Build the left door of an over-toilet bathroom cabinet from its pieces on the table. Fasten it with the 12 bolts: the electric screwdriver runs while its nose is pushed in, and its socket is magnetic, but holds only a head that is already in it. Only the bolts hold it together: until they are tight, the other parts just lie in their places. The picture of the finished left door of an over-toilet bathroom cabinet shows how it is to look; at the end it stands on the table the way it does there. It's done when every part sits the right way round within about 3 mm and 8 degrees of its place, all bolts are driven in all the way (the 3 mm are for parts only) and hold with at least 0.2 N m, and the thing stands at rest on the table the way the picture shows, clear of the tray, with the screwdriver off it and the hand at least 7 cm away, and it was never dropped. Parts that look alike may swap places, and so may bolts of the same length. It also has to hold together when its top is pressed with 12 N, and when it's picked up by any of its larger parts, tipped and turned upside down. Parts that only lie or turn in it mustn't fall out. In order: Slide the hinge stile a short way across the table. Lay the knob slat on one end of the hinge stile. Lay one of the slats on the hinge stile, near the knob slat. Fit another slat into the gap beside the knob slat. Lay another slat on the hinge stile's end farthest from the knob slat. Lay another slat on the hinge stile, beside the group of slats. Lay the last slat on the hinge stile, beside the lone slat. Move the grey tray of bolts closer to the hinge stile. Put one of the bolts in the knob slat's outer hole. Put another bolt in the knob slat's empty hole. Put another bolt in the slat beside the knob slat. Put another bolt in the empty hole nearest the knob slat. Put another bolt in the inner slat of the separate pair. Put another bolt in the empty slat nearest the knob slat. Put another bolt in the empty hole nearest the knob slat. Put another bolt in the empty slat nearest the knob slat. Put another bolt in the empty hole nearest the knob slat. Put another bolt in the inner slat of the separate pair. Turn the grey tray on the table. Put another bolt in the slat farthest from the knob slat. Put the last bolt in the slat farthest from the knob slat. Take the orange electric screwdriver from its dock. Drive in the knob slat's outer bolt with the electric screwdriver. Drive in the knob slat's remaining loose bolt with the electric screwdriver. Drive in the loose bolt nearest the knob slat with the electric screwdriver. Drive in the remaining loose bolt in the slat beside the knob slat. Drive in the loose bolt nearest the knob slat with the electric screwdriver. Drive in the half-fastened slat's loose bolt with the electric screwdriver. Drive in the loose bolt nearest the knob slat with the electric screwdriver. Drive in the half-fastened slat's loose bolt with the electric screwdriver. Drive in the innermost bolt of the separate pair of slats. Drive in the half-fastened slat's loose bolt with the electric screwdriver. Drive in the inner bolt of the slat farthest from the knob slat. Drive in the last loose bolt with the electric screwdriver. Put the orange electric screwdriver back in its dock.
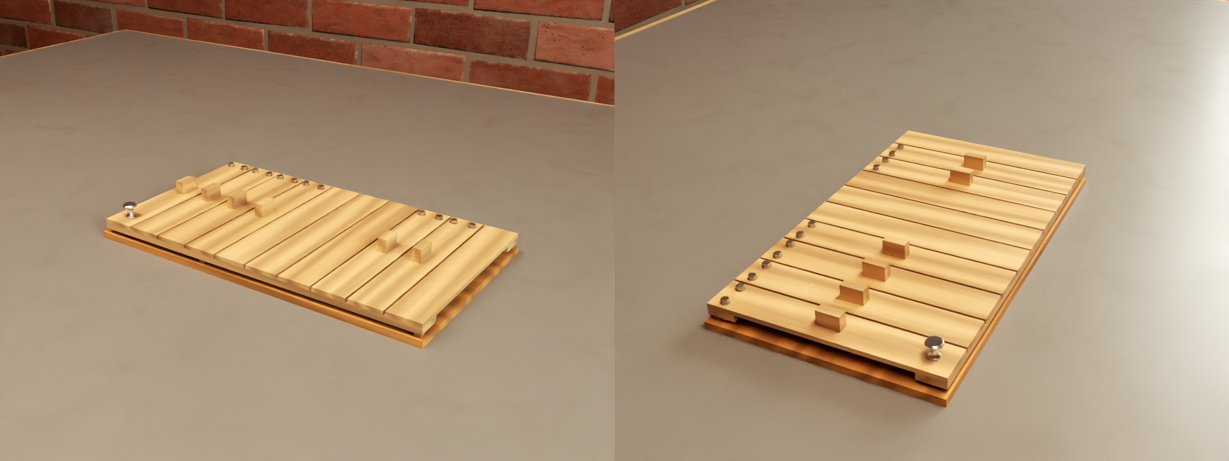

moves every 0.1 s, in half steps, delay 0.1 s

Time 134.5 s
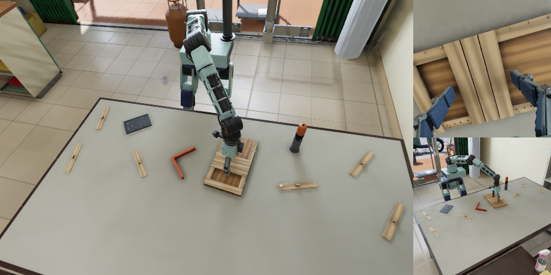C553 R512750402500600500536500593112e482638472

hold
hold
hold
hold
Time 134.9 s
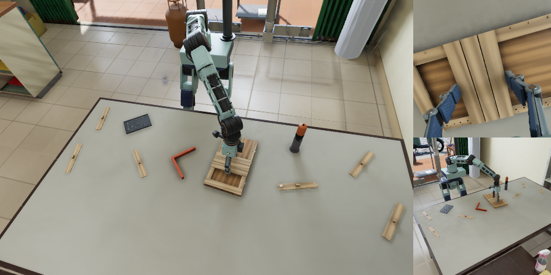C553 R512750402500600500536500593091e482638472

hold
hold
hold
hold
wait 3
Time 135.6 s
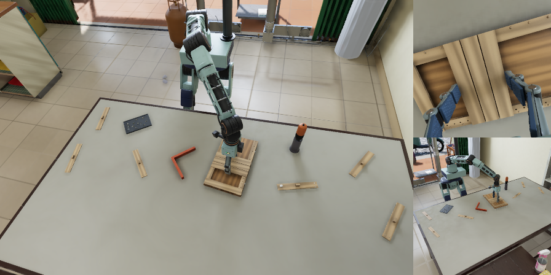C553 R512750402500600500536500593091e482638472

R500500502
R501502506
R503502514
R507502523
R509502531
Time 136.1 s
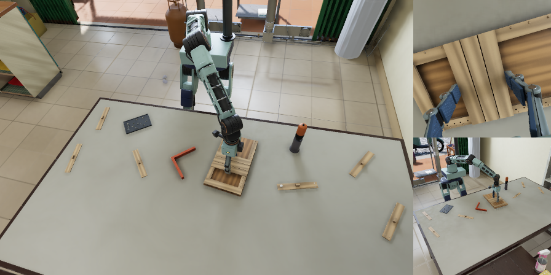C553 R512750402500600499536501593091e482637472

R511502537
R511502539
R511502539e494476508
R508502533
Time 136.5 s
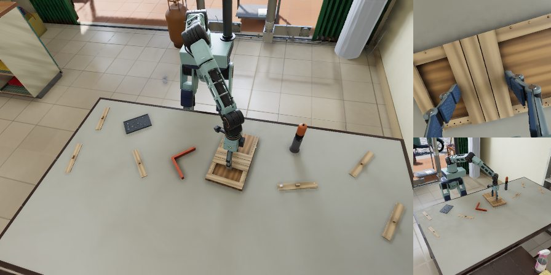C553 R514750409500600499536501593091e482631474

R504502528
R505502519
R503502514
R502502508
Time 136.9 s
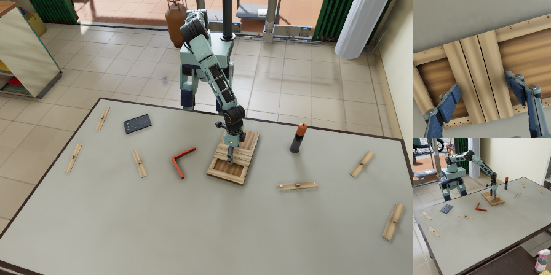C553 R515750415500600499536501593091e481627475

hold
hold
hold
R500502500502500500515
